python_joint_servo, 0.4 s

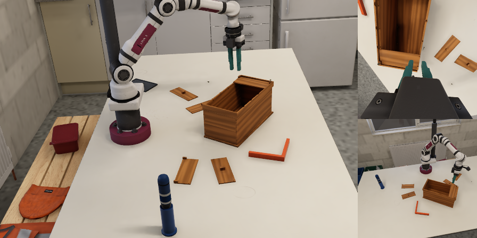R joints -22 36 73 -28 84 118, 448 166 212, 3 -5 -100, -88 47 -6, 22. Camera 363 -1603 975, -8 87 -49, 100 5 -8
arm.servo_j([-0.387, 0.625, 1.271, -0.493, 1.466, 2.051])
arm.gripper.move(0.022)

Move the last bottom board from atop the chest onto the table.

arm.servo_j([-0.411, 0.759, 1.106, -0.451, 1.523, 2.062])
